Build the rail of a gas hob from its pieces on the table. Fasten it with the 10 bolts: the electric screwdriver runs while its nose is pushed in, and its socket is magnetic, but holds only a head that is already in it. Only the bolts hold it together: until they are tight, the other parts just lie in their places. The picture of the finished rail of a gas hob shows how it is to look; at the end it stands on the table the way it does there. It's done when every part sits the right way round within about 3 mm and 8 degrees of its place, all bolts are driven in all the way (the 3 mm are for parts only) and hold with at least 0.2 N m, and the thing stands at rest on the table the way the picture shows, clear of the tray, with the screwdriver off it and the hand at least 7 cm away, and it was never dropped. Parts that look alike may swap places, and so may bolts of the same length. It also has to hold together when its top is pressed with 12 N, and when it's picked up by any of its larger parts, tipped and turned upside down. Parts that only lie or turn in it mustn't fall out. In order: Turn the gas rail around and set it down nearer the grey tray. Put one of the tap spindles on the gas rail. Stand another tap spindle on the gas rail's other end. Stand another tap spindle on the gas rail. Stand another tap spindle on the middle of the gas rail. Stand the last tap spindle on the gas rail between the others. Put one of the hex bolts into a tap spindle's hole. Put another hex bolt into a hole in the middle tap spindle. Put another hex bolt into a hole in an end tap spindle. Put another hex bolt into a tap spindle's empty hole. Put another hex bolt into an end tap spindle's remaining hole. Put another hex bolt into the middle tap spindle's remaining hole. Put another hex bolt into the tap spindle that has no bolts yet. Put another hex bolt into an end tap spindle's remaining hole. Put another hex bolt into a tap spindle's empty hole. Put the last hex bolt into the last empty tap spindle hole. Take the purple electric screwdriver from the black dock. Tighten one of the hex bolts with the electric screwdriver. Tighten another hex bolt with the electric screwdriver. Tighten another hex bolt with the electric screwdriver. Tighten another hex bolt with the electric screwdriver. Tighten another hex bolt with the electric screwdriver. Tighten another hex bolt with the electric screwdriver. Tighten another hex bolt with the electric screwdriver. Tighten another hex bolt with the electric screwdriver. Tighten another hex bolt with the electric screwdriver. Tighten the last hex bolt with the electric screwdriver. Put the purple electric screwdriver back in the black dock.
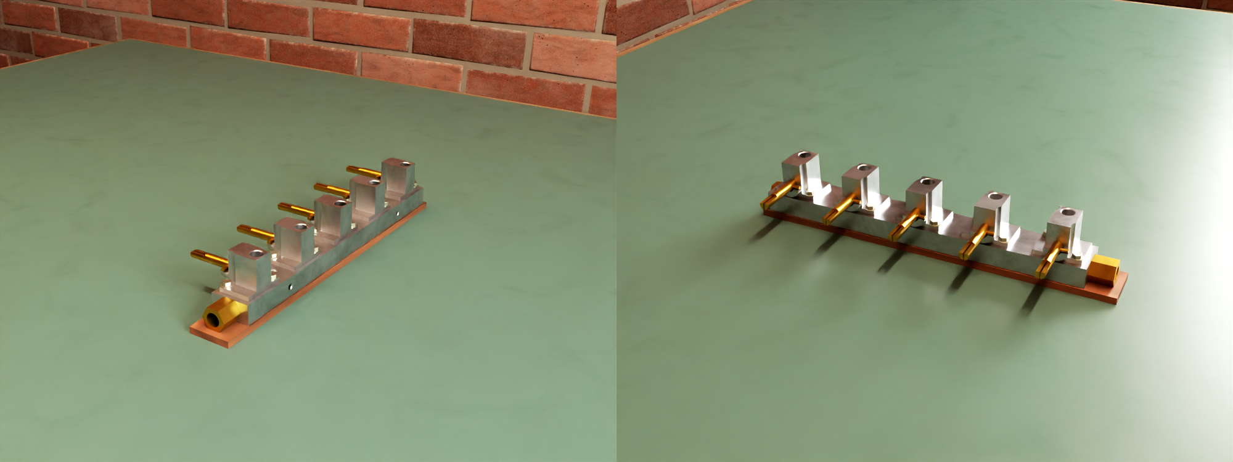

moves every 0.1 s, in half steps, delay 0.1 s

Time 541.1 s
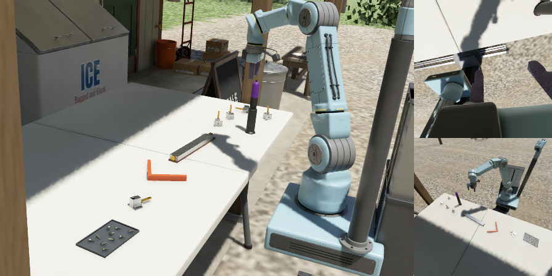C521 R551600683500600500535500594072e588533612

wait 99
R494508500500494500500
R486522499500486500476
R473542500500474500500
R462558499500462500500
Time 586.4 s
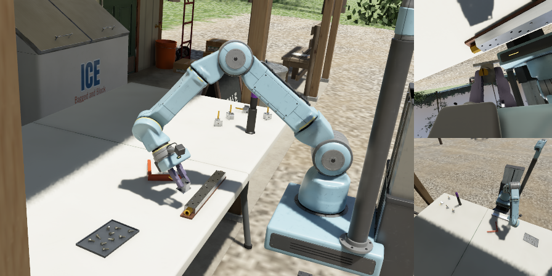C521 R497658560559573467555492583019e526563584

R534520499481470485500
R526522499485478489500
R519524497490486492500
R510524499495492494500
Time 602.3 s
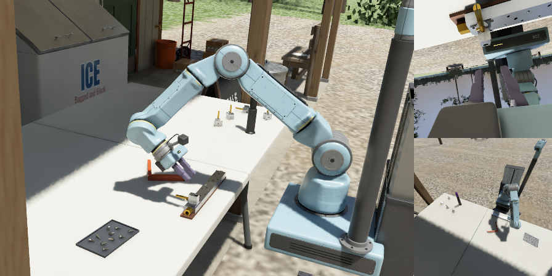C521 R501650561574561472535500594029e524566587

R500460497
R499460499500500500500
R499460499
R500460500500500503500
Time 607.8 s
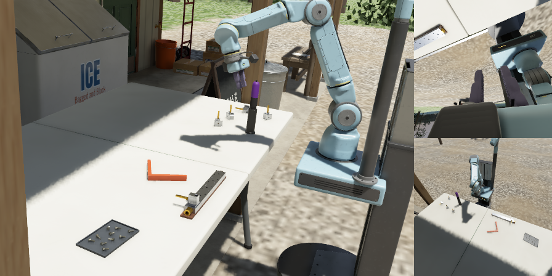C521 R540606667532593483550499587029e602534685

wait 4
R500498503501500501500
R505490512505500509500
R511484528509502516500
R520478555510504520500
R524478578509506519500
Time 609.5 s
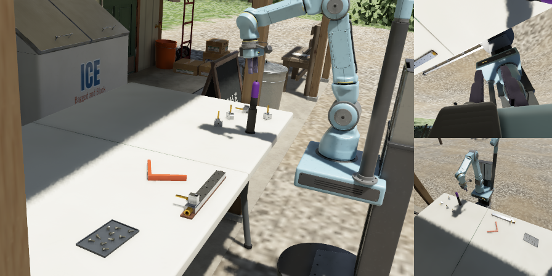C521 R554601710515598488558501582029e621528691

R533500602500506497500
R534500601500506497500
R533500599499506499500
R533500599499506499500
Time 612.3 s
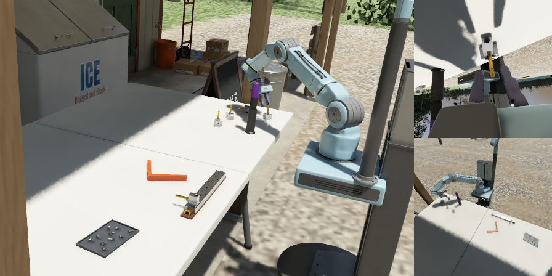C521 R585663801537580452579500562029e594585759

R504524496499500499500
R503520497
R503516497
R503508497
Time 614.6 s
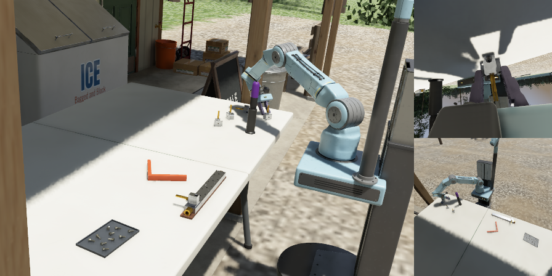C521 R586672800538579451579500561029e593589760

R506512500
R505508503
R504504502
hold
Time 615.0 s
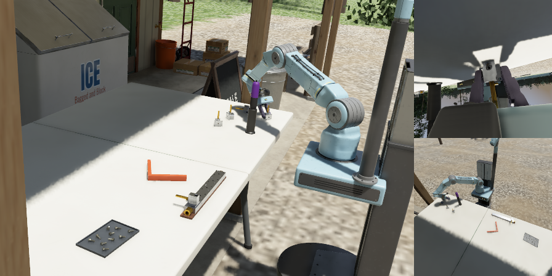C521 R587675800538579451579500561029e594590761

hold
R500500500500500500471
hold
hold
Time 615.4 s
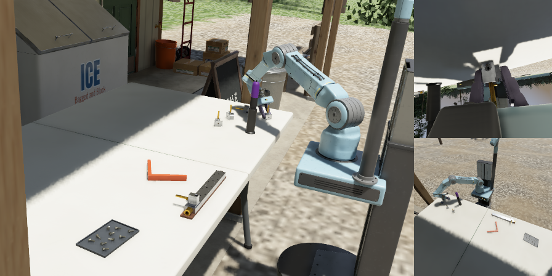C521 R587675800538579451579500561024e594590761

hold
hold
hold
hold
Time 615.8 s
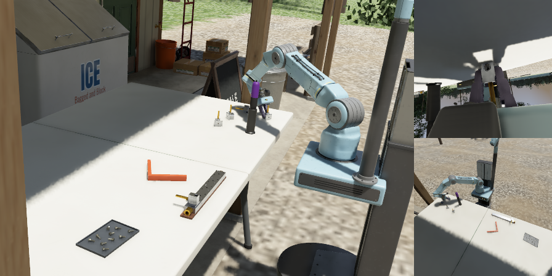C521 R587675800538579451579500561019e594590761

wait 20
R500496500
R499480499
R497462494503502500500
R495448486507506499500
R491440478510510496500
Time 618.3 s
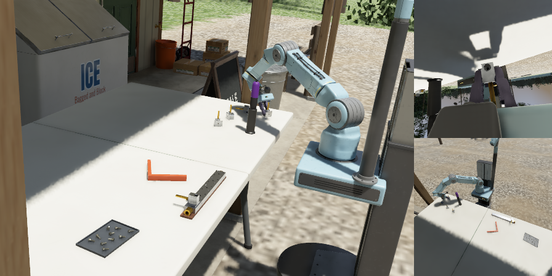C521 R587668798537580452580498560019e594584758

R487440471512514495500
R488442465514516495500
R489438461517518495500
R487436458517518495500
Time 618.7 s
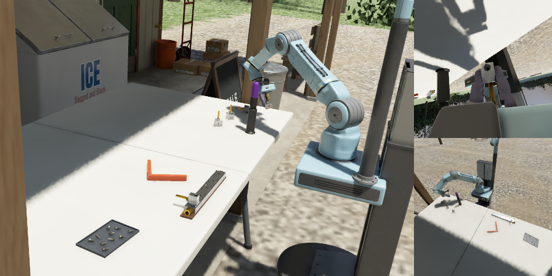C521 R585657792535583456586491551019e594574751

R485436457516518494500
R487436458516520494500
R487432458517520495500
R485430457517520498500
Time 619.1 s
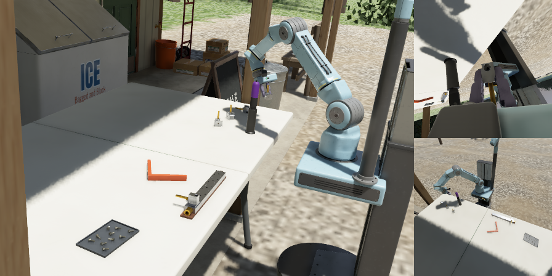C521 R581641782532587464592480534019e595556735

R484428455517522498500
R485424454519524497500
R484420450519524497500
R480420445519524497500
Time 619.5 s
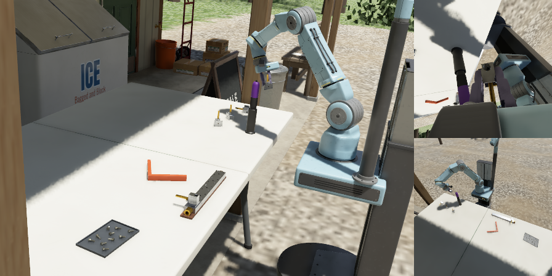C521 R578627773528591470596476517019e598547724

R478424439519526497500
R477432429517530495500
R476446419514530495500
R471460411513530494500
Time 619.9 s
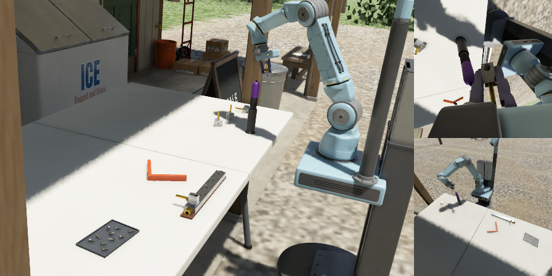C521 R574611759525594478596472493019e604537709

R467476406512530492500
R466488402510530493500
R464496400509528492500
R466500396509528492500
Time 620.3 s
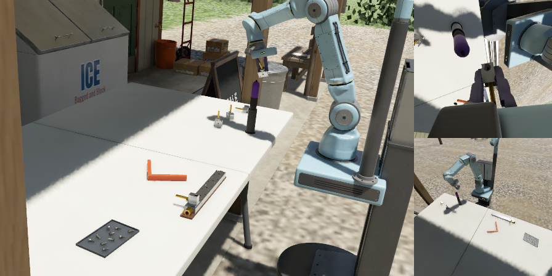C521 R567606738526595481590469469019e610532696

R464502398509528492500
R466498396507528493500
R466498396507530493500
R467498401509528492500
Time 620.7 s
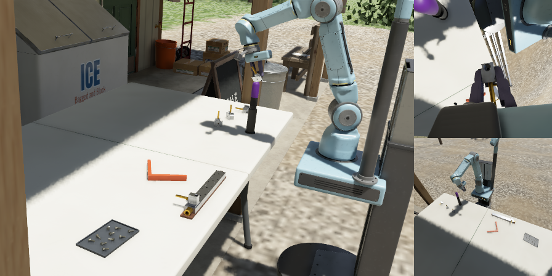C521 R559606715527594481580467449019e612530688

R466498399509528492500
R464500398509528492500
R463498399509528492500
R461498400507528493500
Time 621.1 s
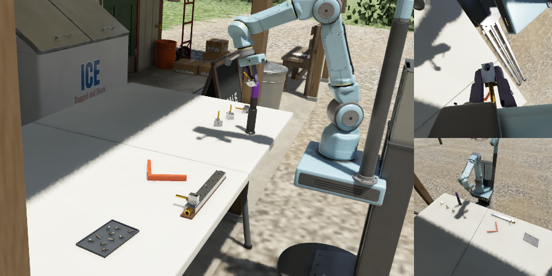C521 R552606693530594483565467431019e611530681

R464498400507528493500
R467502401509528492500
R467512401511530488500
R468526405511532485500
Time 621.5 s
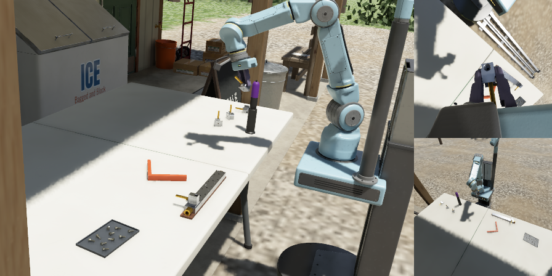C521 R544606671532593483546469417019e606532674

R471542411508532482500
R476554419508530479500
R475568431508530476500
R478576439508528474500
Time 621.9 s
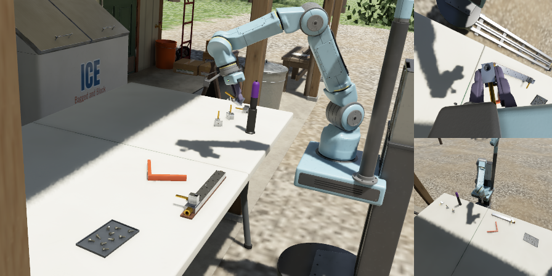C521 R539616652541589481521471407019e595539664

R479580446508526474500
R480578451508524474500
R481576452508524474500
R483572451510524475500
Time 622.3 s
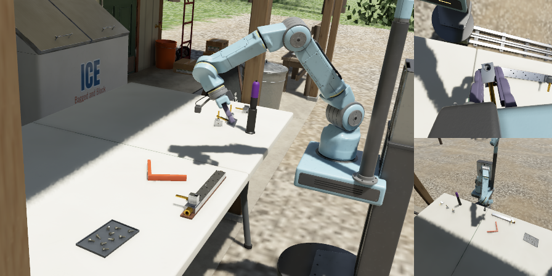C521 R534633641555581478497476403019e580552655

R484568450510522475500
R484568450510520475500
R483566454511518477500
R484564455512516478500
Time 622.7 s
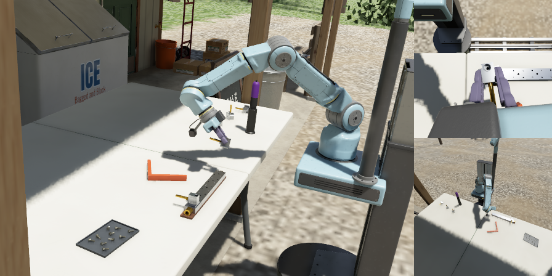C521 R531648630566571475478486404019e568568648

R482560459512516478500
R486554467510514481500
R491542478505508488500
R496534487505504493500
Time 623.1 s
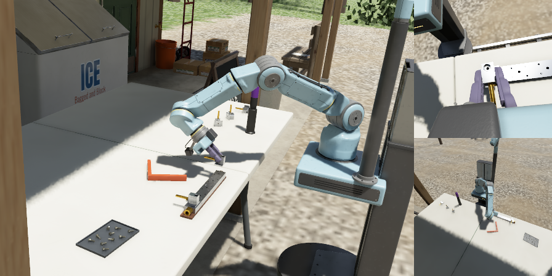C521 R527661622573563473467498406019e560585643

R497526494
R499520499
R500514500
R501508501
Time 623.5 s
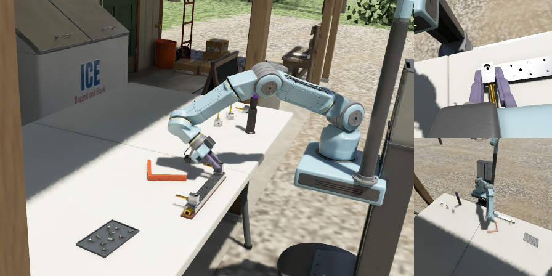C521 R527666621574562473466500406019e558591642

R501504501
hold
hold
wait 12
R501500499500502500500
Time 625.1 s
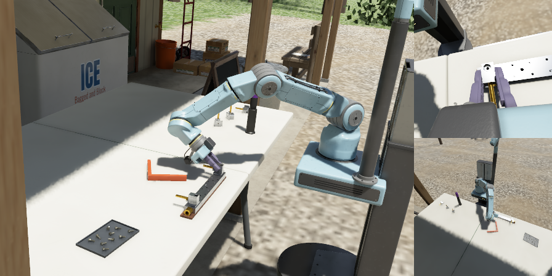C521 R527667621574562473466500406019e558591642

R503502497
R503506497
R501508499
R500506500
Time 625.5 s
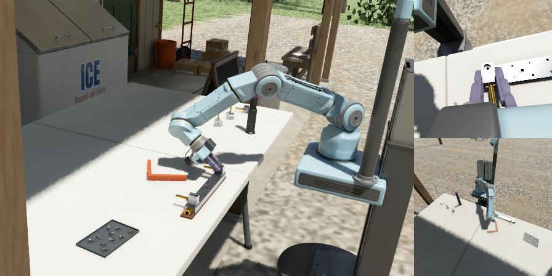C521 R528668620574562473465500406019e558592641

hold
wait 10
R500502500500500500514
R500502500500500500510
hold
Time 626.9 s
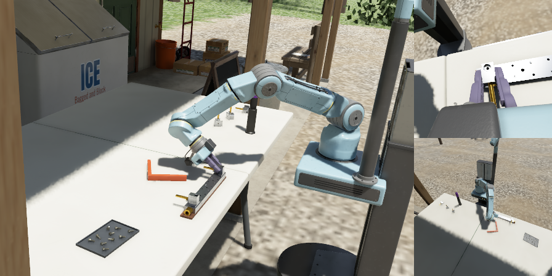C521 R528668620574562472465500406020e558592641

hold
hold
R500500503
R501498507
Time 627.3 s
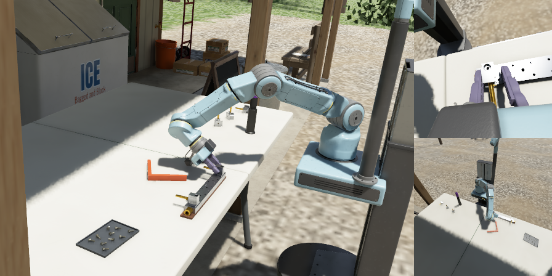C521 R528668620574562472465500406029e558592641

R501498507
hold
hold
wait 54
R496490501
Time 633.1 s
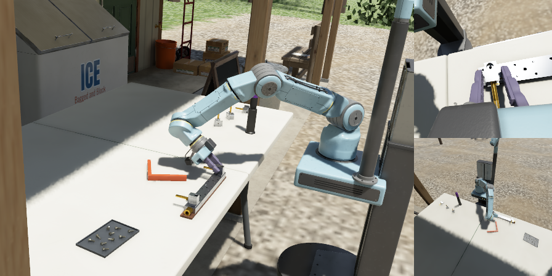C521 R528668621574562472465500406029e558591642

R490476504
R485466508
R484464512499500501500
R489462526493496504500
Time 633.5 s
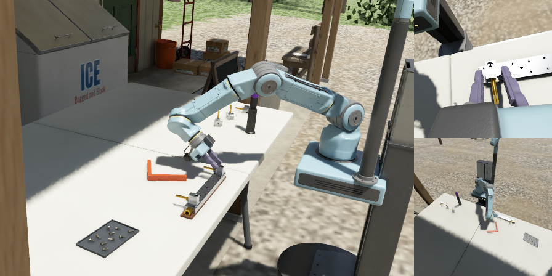C521 R526664622574562472465500406029e558590643

R493462544485490511500
R496470568476484519500
R498482591469480522500
R499490603466478525500
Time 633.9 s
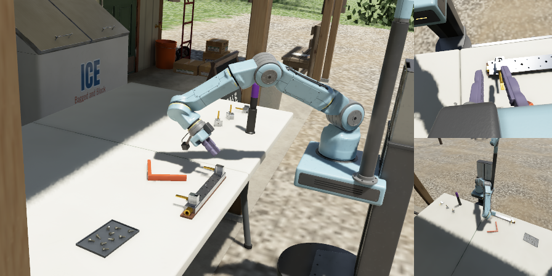C521 R524656634570565470474484405029e559579654

R500496605466476528500
R501500606464474529500
R500502610466472531500
R498502615469472531500e507476591
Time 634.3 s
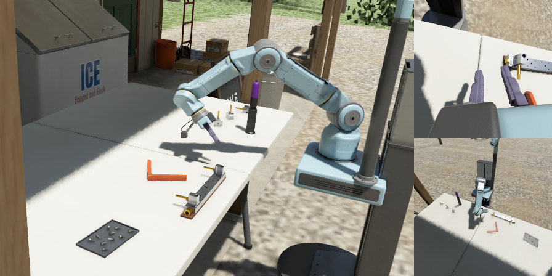C521 R524655657561570464498456410029e560572671

R497502610469472531500
R498500609470472532500
R500496608471470534500
R500496605471470534500
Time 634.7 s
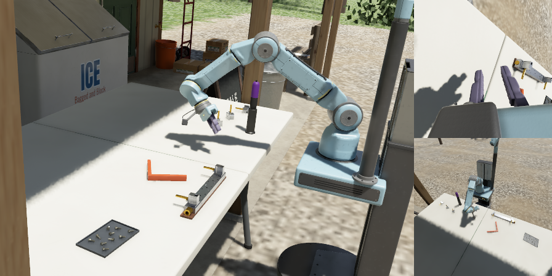C521 R524655681551575459529440426029e562568690

R497500607471470534500
R498502609474470534500
R500502608474470534500
R501500609475470536500
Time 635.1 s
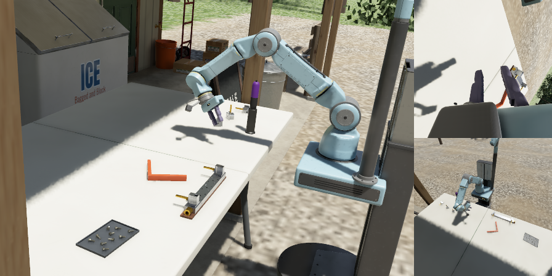C521 R523655702543578454556437446029e565568704

R501500609477470537500
R501498609480468537500
R498500612480468537500
R498500612481468539500
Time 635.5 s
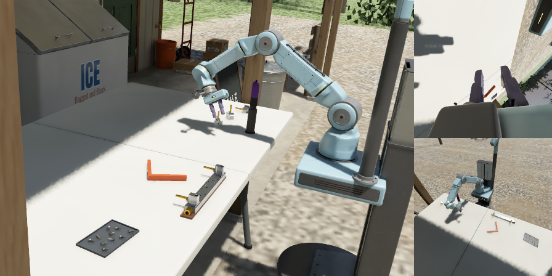C521 R523655726532579448581449472029e570572722

R501504609481470539500
R501510606482468540500
R499522603484468542500
R498534585487472539500
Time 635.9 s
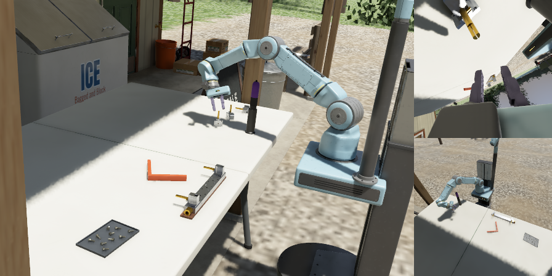C521 R523655749522579443596473499029e575581739

R498548558490478531500
R498548531493484522500
R499542514495490512500
R500530503500496506500
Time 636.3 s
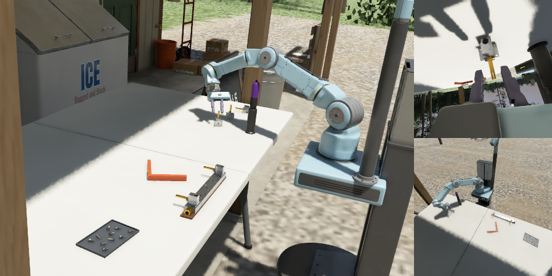C521 R523664763513578439598497518029e578594750

R501524499500498503500
R502516496
R503512497
R500506497
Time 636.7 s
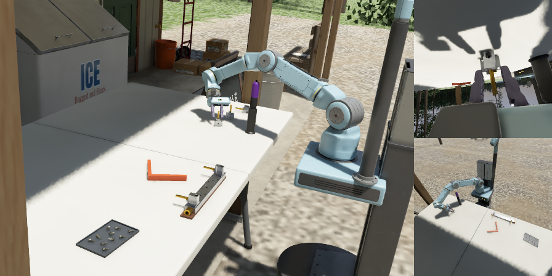C521 R523670763512578439598500520029e577597751

hold
hold
hold
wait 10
R501504499
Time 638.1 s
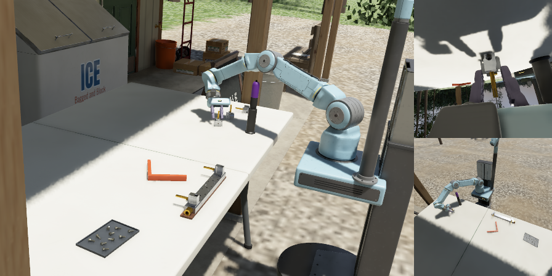C521 R523670763512578439598500520029e577597751

R502512496500502500500
R502516493e505502506
R503516495
R504514496
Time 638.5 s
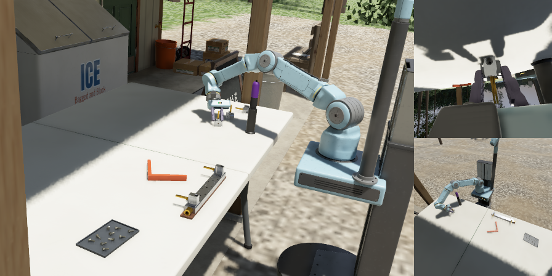C521 R524673762512578439598500519029e578597751

R506512497
R504506499
hold
hold
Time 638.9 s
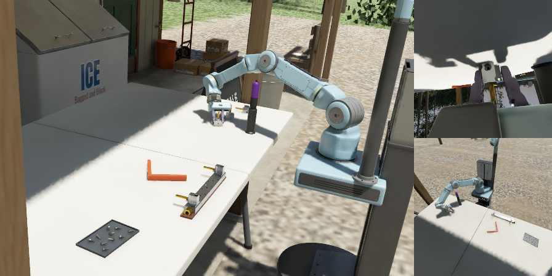C521 R525675762512578439598500519029e578597752

R500500500500500500471
hold
hold
hold
hold
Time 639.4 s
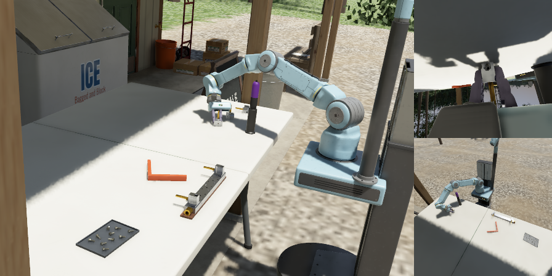C521 R525675762512578439598500519020e578597752

R500500500
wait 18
R500492500
R503476497501498501500
R502462487500494503500
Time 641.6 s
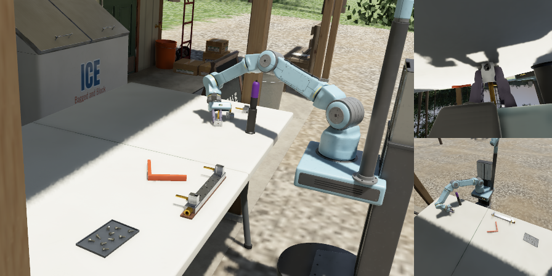C521 R525674762512578439598500519019e578597752

R501452472498486507500
R500450455499478511500
R500450443499470514500
R498452438496466517500
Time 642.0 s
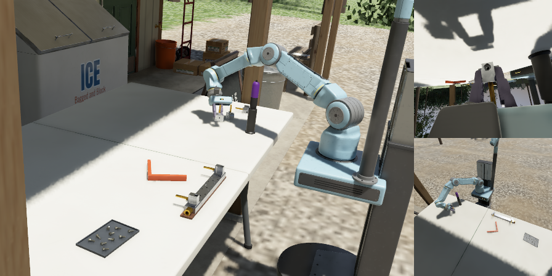C521 R525665756514579440596506529019e580587749

R495450435496466517500
R495452440496468514500
R497462452497474511500
R499476469497482508500
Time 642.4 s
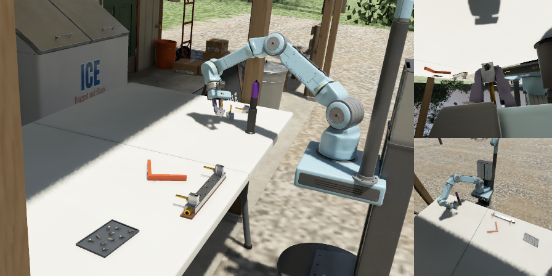C521 R524654741519580443583518553019e582575742

R501488486
hold
hold
hold
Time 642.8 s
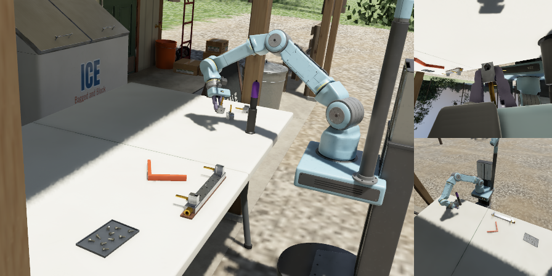C521 R524651738520580443579521557019e582574741

hold
B500503500
B500513500
B500528500
B500542500
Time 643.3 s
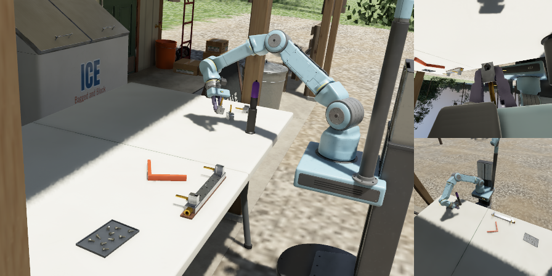C521 R523651733520579443579521557019e580574736

B500548500
B500546499
B500537499
B500522500
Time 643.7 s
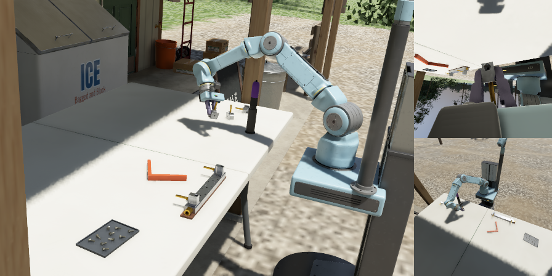C521 R516651715520580443579521557019e573574718

hold
hold
hold
hold
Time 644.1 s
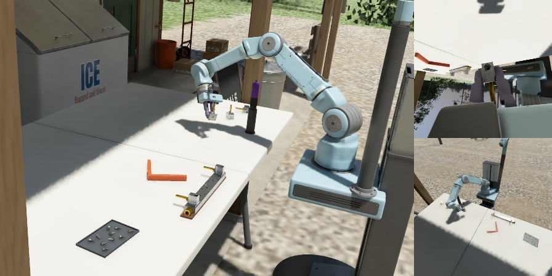C521 R515651714520580443579521557019e572574716

hold
hold
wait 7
R500498497500498500500
R499496484498492504500
